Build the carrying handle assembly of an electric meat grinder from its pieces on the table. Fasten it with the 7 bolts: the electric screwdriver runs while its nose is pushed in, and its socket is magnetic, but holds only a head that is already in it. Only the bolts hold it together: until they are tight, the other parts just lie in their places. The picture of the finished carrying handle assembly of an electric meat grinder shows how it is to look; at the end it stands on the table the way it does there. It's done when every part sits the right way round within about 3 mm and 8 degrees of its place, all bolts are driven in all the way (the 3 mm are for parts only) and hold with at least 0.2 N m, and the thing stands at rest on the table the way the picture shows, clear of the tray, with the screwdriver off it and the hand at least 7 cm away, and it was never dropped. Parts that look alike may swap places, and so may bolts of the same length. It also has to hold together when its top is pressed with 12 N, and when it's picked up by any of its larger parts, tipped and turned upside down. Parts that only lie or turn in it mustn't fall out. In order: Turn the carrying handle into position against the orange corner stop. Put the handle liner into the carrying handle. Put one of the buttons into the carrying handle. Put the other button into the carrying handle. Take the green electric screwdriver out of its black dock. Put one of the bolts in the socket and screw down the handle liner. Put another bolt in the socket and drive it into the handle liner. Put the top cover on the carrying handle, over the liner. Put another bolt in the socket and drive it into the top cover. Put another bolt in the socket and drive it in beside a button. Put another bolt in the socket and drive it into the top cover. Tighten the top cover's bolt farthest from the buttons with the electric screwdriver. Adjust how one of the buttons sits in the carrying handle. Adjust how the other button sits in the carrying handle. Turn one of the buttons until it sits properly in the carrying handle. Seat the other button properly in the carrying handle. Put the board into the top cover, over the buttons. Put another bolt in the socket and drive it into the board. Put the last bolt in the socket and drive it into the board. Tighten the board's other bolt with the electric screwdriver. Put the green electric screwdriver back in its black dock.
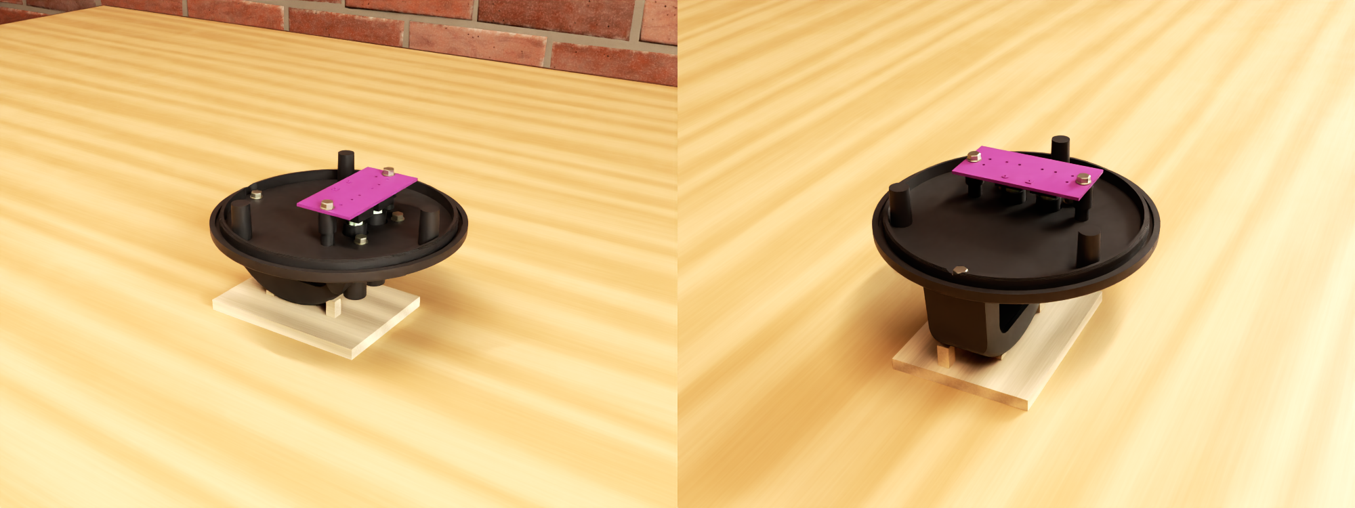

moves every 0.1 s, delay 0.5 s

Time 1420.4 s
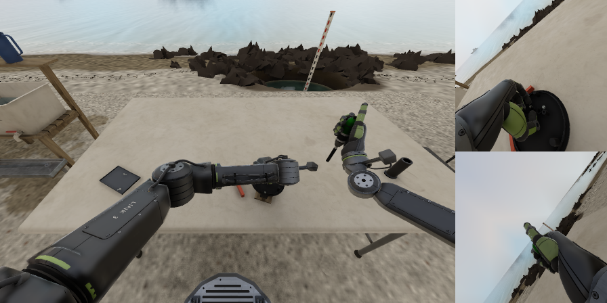C545 R585572363445480581583479551000t568594580i522547583m506536571r488535571l472543574e628575251 L538634348499600507518507402007t518469606i518437607m507457574r490460566l479461560e467581305 E500545

hold
Lt500499500
hold
hold
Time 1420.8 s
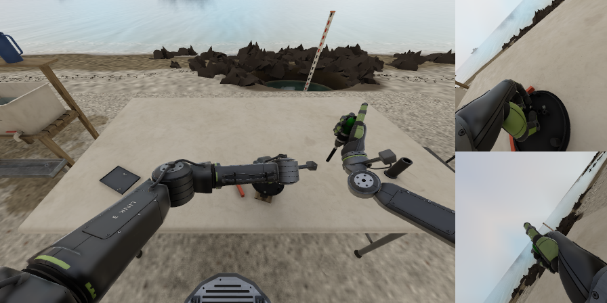C545 R585572363445480581583479551000t568594580i522547583m506536571r488535571l472543574e628575251 L538633349499600507518507402008t518470606i518437607m507457574r490460566l479461560e467581305 E500545

hold
L499499499
L500499498
L500499497
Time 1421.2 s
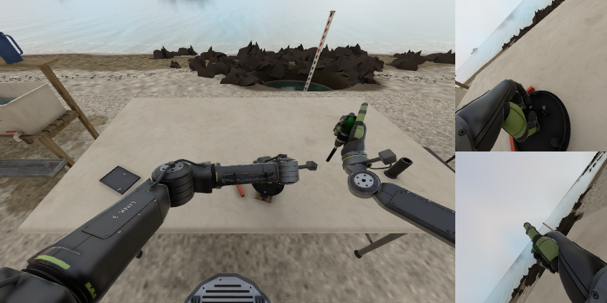C545 R585572363445480581583479551000t568594580i522547583m506536571r488535571l472543574e628575251 L538633349499600507518507402008t517469607i518437607m507457574r490460566l479461560e467581305 E500545

L499499497
L499499496
L499499496
L499499496
L499498497
L499498497
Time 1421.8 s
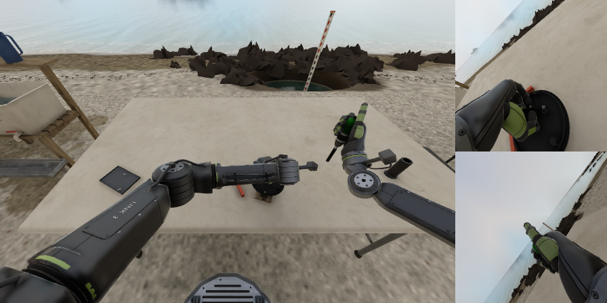C545 R585572363445480581583479551000t568594580i522547583m506536571r488535571l472543574e629575251 L538633348499600507518507402007t517469606i518437607m507457574r490460566l479461560e467581305 E500545

L500498497
L500499497
L500499497
L499499497
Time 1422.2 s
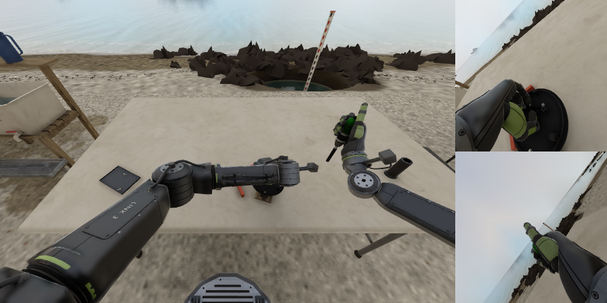C545 R585572363445480581583479551000t568594580i522547583m506536571r488535571l472543574e629575251 L538634347499600507518507402007t517469606i518437607m507457574r490460566l479461560e467581305 E500545

L499499498
hold
hold
hold
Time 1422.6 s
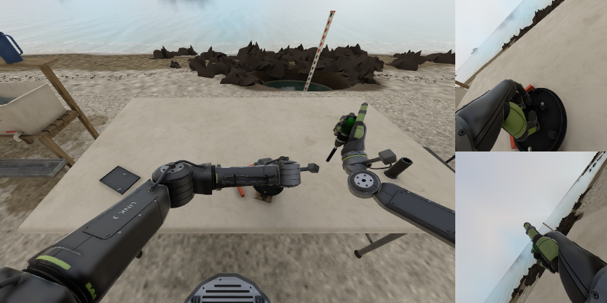C545 R585572363445480581583479551000t568594580i522547583m506536571r488535571l472543574e629575251 L538633347499600507519507402007t517469606i518437607m507457574r490460566l479461560e467582305 E500545

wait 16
L499499498e502496501
L499499497
L500498497
L500498496
Li500501500
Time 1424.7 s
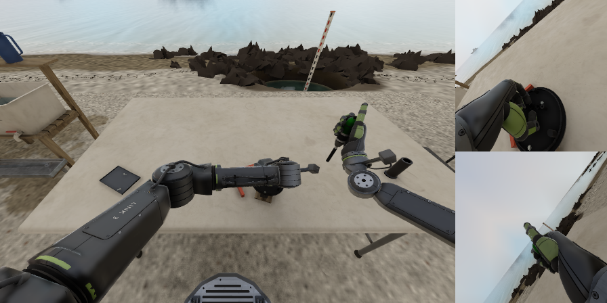C545 R585572363445480581583479551000t568594580i522547583m506536571r488535571l472543574e628575251 L538634346499600507518507402007t517469606i518437607m507457574r490460566l479461560e467582305 E500545

L499499497
hold
L499499498i500502500
hold
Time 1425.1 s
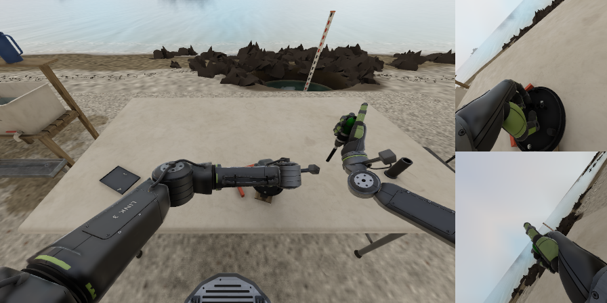C545 R585572363445480581583479551000t568594580i522547583m506536571r488535571l472543574e629575251 L539634345499600507518507402007t517469606i518436608m507457574r490460566l479461560e467581305 E500545

hold
hold
hold
Li500503499
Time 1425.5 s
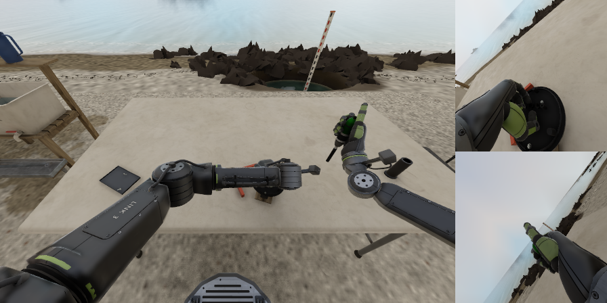C545 R585572363445480581583479551000t568594580i522547583m506536571r488535571l472543574e629575251 L539634345499600507519507402007t517469606i518436608m507457574r490460566l479461560e467581305 E500545

hold
L499499500
hold
L499498501
L499498501
L498499501i500500499
L498499501i500499500
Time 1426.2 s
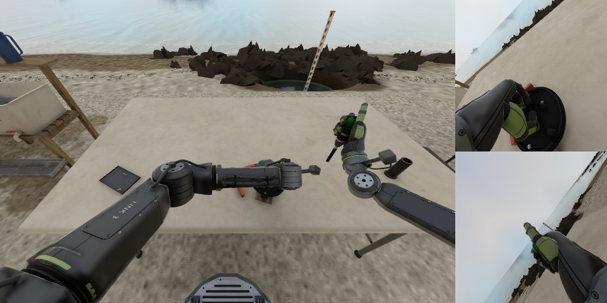C545 R585572363445480581583479551000t568594580i522547583m506536571r488535571l472543574e629575251 L539634345499600507518507402007t517469606i518437608m507457574r490460566l479461560e467581305 E500545

hold
Lt500501500
Li500499500
hold
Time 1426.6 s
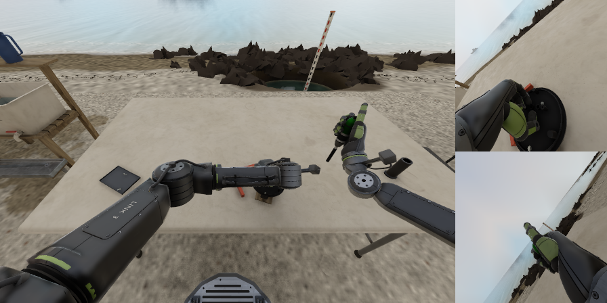C545 R585572363445480581583479551000t568594580i522547583m506536571r488535571l472543574e629575251 L539633346499600507518507402006t517469606i518438608m507457574r490460566l479461560e467581305 E500545

hold
hold
hold
hold
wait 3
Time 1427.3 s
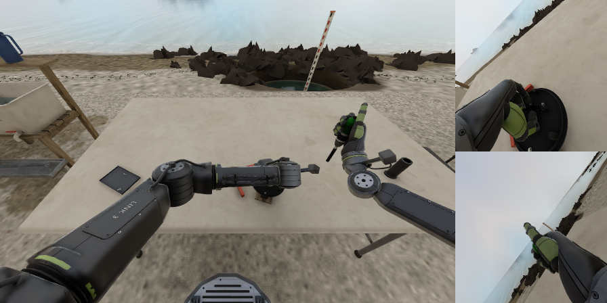C545 R585572363445480581583479551000t568594580i522547583m506536571r488535571l472543574e628575251 L538634346499600507518507402007t517469606i518437607m507457574r490460566l479461560e467581305 E500545

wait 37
L499499498
L499499497
L499499496
L500499497
L500499497
hold
hold
hold
hold
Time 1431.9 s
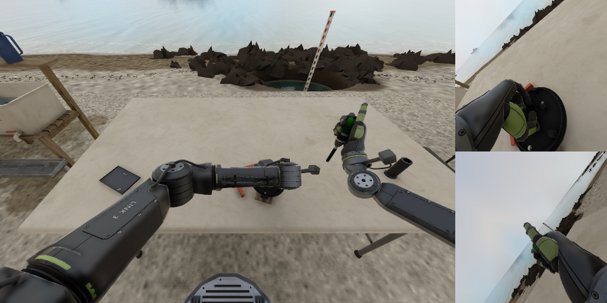C545 R585572363445480581583479551000t568594580i522547583m506536571r488535571l472543574e628575251 L538634345499600507519507402007t517469606i518437607m507457574r490460566l479461560e467581305 E500545

Li500501500
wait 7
Li499501500
hold
Li500502500
hold
hold
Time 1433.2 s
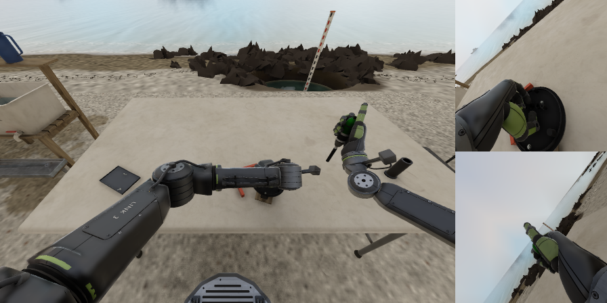C545 R585572363445480581583479551000t568594580i522547583m506536571r488535571l472543574e629575251 L539634345499600507518507402008t517469606i518437608m507457574r490460566l479461560e467581305 E500545

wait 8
Li500501499
hold
hold
hold
L499499500
hold
L499498500
hold
hold
Li500500501
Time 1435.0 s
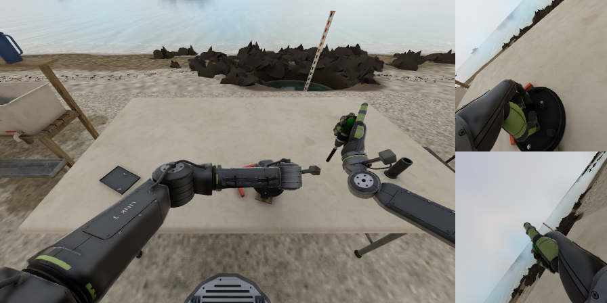C545 R585572363445480581583479551000t568594580i522547583m506536571r488535571l472543574e629575251 L539634345499600507518507402007t517469606i518437608m507457574r490460566l479461560e467581305 E500545

hold
hold
hold
hold
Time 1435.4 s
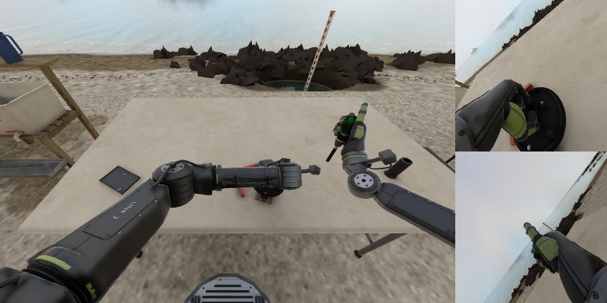C545 R585572363445480581583479551000t568594580i522547583m506536571r488535571l472543574e628575251 L539634345499600507518507402007t517469606i518437607m507457574r490460566l479461560e467581305 E500545

hold
hold
hold
hold
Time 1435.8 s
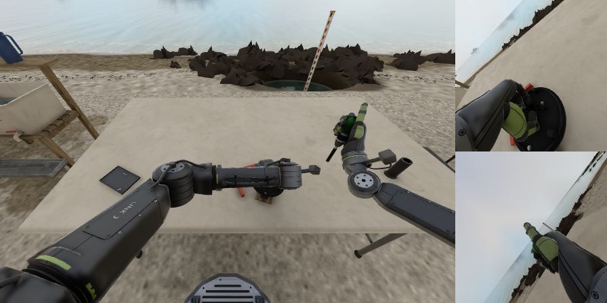C545 R585572363445480581583479551000t568594580i522547583m506536571r488535571l472543574e628575251 L539634345499600507518507402007t517469606i518437608m507457574r490460566l479461560e467581305 E500545

hold
hold
hold
hold
hold
L499499499
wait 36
L499497499
L499494499
L502494498
L505495497
L508497496
L510498497
L507500497
L502501498
